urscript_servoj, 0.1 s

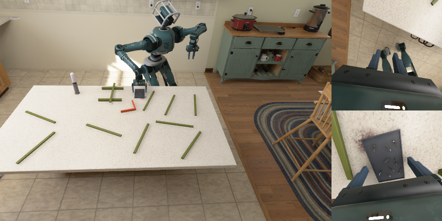R joints 89 112 -111 111 82 -69 45, 233 -540 30, 0 0 -100, -69 -72 0, 110. L joints 116 8 -97 84 115 -89 39, 429 -30 282, 0 0 -100, -58 -82 0, 34. Torso joints 337. Base. Camera 1463 -1618 1150, -49 59 -64, 74 67 5
servoj([1.5528, 1.9511, -1.9397, 1.9417, 1.4291, -1.2101, 0.7835]) # right
rq_move(0) # right
servoj([2.0203, 0.1452, -1.6978, 1.4718, 2.0148, -1.5571, 0.6837]) # left
rq_move(176) # left
set_torso([0.337])
set_base([0.000, 0.000, 0.0000])

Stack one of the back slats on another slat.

servoj([1.5780, 1.9878, -1.8617, 1.9725, 1.4521, -1.3114, 0.7687]) # right
servoj([2.0188, 0.1454, -1.6989, 1.4734, 2.0134, -1.5549, 0.6845]) # left
set_torso([0.338])
